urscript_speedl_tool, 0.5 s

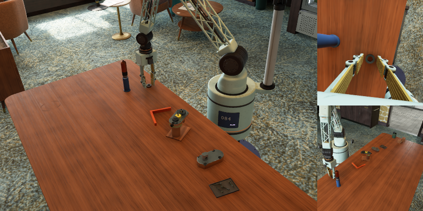R -137 1132 1918, 0 100 0, 85 0 53, 53. Base. Camera 1161, -3 57 82, 100 6 0

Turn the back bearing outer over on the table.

speedl(in_tool([0.000, 0.000, -0.069, 0.00, 0.00, 0.00]), a=5)
rq_move(179)
set_base([0.000, 0.000, 0.000])
